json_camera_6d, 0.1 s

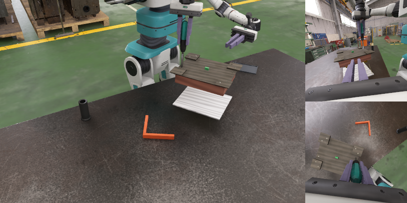R 136 -266 1182, -2 85 53, -95 -18 26, 27. L 393 -288 1372, -69 53 -49, -72 -41 56, 13. Base. Camera 802, 0 -81 -59
{"right": {"position": [0.136, -0.266, 1.182], "rotation": [-0.314, 0.496, -0.810, -0.949, -0.183, 0.255], "gripper": 0.027}, "left": {"position": [0.393, -0.288, 1.372], "rotation": [-0.097, -0.739, -0.667, -0.720, -0.410, 0.559], "gripper": 0.013}, "base": [0.000, 0.000, 0.000]}

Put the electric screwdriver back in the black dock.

{"right": {"position": [0.135, -0.267, 1.183], "rotation": [-0.558, 0.428, -0.711, -0.829, -0.330, 0.452], "gripper": 0.000}, "left": {"position": [0.394, -0.289, 1.372], "rotation": [-0.096, -0.738, -0.668, -0.720, -0.412, 0.559], "gripper": 0.013}, "base": [0.000, 0.000, 0.000]}
